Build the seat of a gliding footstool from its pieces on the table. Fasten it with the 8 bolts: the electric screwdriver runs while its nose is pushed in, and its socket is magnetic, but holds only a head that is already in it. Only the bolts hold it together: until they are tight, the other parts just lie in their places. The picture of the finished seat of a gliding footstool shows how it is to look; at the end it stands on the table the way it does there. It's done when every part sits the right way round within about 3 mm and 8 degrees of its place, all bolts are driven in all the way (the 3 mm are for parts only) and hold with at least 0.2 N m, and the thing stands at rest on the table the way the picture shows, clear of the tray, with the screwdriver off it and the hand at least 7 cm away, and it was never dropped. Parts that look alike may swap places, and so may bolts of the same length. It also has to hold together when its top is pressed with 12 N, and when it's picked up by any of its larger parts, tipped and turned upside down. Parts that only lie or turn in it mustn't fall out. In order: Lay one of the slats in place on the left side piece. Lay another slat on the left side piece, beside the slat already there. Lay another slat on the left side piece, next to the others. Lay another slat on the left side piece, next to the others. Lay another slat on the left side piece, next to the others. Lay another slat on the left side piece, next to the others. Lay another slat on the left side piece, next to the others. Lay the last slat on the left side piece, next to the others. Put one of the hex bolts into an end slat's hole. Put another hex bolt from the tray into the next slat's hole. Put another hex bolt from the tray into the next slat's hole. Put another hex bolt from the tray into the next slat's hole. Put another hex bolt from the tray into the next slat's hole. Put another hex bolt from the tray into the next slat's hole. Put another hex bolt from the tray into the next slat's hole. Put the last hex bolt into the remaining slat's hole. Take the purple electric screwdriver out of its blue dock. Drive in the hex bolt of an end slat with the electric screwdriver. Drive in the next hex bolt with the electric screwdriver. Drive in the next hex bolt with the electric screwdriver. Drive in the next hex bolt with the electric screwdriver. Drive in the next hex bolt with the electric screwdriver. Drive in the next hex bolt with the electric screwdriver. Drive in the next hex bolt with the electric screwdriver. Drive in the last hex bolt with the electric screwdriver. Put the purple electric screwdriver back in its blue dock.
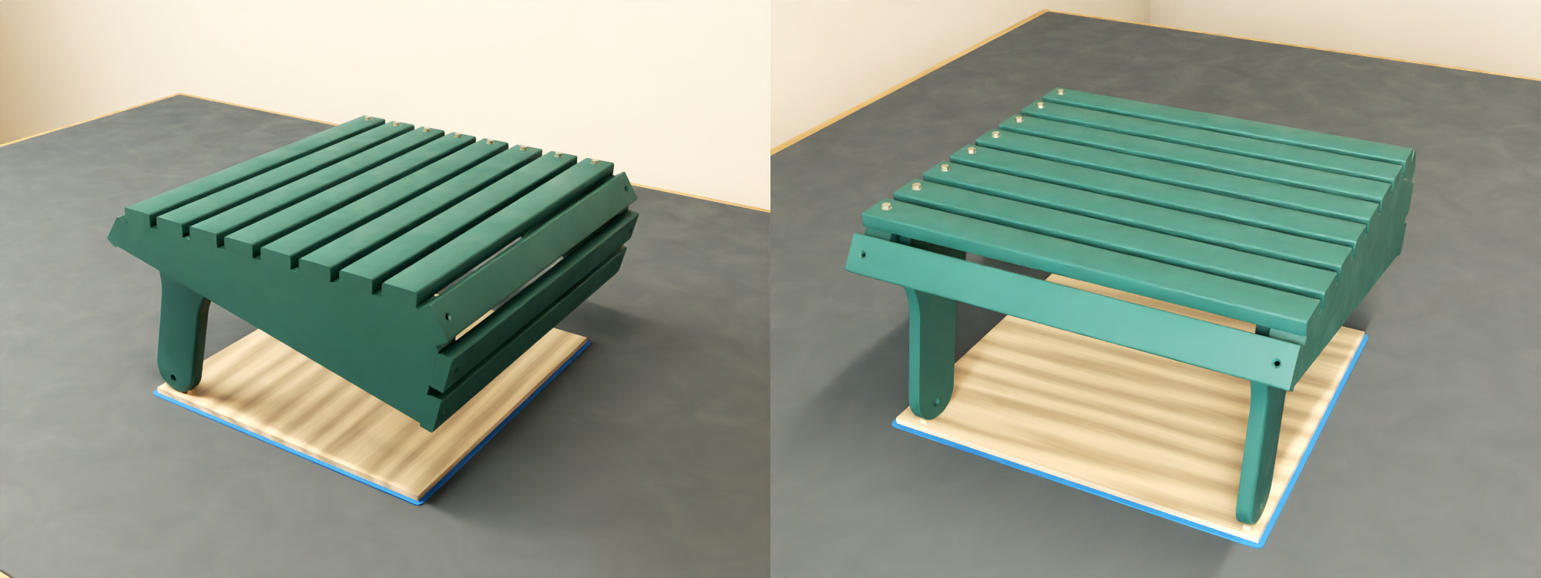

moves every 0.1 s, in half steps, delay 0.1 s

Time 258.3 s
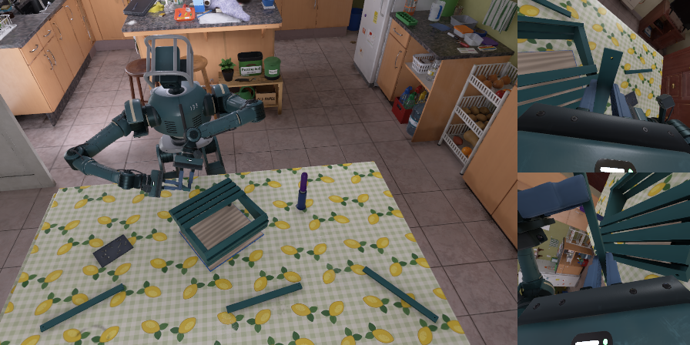C544 R417754499591538518484571431010e301738529 L424741483484570431408463485025e496703563

hold
hold
hold
R500500500
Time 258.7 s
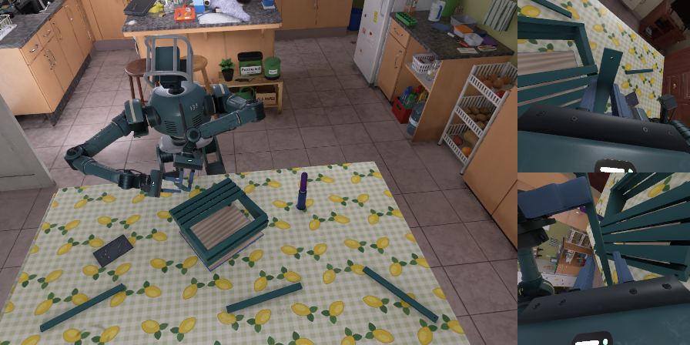C544 R416754499591538518484570430034e301738529 L424741483484570431408464485025e496703563

R494496499 L506500501
R480492497 L518504504
R464488494 L527510506503494503500
R453486491 L532514505510482510500
